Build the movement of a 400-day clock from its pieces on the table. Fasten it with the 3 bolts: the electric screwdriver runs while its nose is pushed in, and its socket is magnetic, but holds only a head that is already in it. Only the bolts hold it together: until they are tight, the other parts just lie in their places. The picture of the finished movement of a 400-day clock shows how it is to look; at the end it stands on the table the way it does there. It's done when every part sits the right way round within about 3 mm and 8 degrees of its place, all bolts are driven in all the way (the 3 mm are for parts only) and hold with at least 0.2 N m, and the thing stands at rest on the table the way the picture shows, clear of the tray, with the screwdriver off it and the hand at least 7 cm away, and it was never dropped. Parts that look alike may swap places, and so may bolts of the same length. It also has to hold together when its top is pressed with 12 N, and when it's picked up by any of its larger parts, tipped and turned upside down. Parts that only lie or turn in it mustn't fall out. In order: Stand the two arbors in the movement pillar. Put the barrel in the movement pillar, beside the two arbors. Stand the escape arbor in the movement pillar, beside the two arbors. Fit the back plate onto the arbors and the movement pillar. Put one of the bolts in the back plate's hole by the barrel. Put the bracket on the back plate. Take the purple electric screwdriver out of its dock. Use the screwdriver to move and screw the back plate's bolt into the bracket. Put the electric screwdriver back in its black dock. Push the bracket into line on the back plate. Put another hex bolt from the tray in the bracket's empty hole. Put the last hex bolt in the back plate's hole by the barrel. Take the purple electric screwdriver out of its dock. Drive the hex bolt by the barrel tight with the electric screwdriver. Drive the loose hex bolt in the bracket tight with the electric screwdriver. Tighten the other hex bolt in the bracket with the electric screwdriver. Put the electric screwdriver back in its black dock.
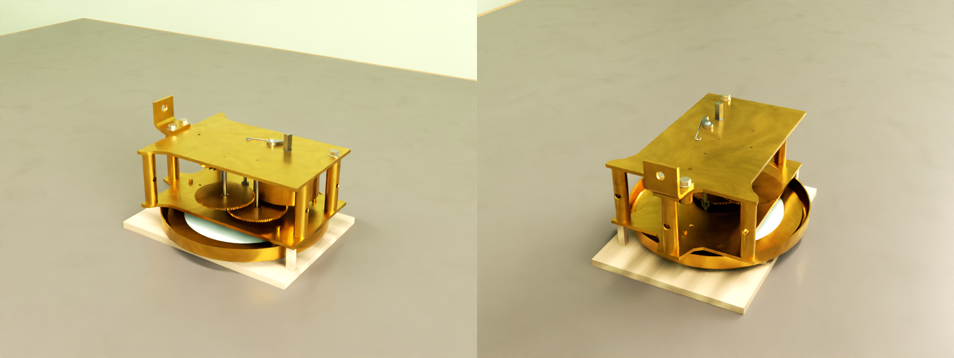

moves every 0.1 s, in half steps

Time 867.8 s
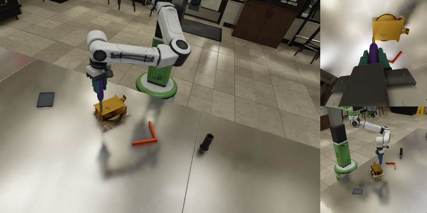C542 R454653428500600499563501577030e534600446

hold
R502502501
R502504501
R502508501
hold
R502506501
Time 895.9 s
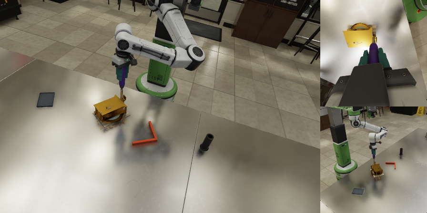C542 R475654459500600500564500577030e555611460

R502476501e502466486
R499474502e500464484
R498486499e502470488
R502500494e505478494
R504506493
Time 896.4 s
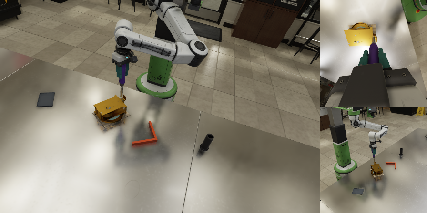C542 R475651458500600500564500577030e556603457

hold
hold
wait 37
R500498500
R503498497
R506500492
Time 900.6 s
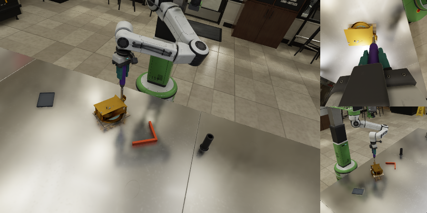C542 R475652457500600500564500577030e557603457

R509500492
R508500494
R508500494
R508500494
R505500497
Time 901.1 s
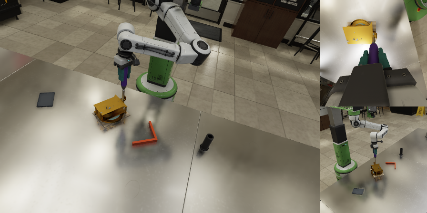C542 R478652455500600500564500577030e559603458

hold
R499500502
R499502502
hold
R500500500
